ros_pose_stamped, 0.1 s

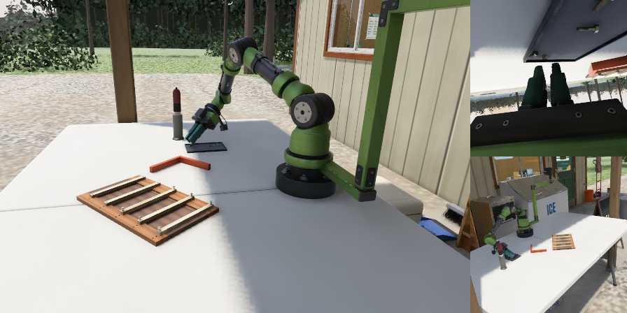R 281 -413 35, 65 40 -65, -52 85 1, 12. Camera 393 787 382, -22 -92 -33, -97 22 2
pose: {position: {x: 0.2809, y: -0.4133, z: 0.0345}, orientation: {x: -0.246, y: 0.874, z: 0.117, w: 0.403}}
gripper: {position: 0.0122}

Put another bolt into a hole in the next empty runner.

pose: {position: {x: 0.2808, y: -0.4144, z: 0.0335}, orientation: {x: -0.246, y: 0.872, z: 0.116, w: 0.407}}
